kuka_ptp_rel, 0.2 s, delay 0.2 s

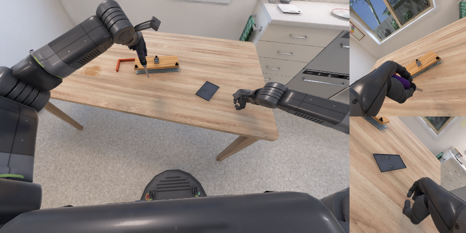R joints 77 75 -89 116 44 -55 63, 471 -352 57, 0 0 -100, 99 -12 0, 1, tips 17 36 106, 18 59 108, 7 44 74, -10 40 66, -21 39 60. L joints 91 30 -72 91 47 -78 65, 633 103 250, 19 -9 -98, -98 -8 -18, 19, tips 13 -27 123, 24 -57 124, 7 -66 125, -10 -44 56, -22 -42 51. Torso joints 242. Base. Head -3 53. Camera 109 -6 556, 53 -3 -85, -6 -100 0

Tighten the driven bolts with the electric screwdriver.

R: PTP_REL {A1 -0.08, A2 -0.07, A3 -0.05, A4 -0.09, A5 -0.09, A6 0.06, A7 0.05}
R: GRIP(0.8)
L: PTP_REL {A1 1.15, A2 0.22, A3 -0.17, A4 0.43, A5 4.59, A6 -2.41, A7 -1.20}
L: GRIP(3.9)
L: SET_thumb({thumb_x 1.1, thumb_y -0.1, thumb_z 0.0})
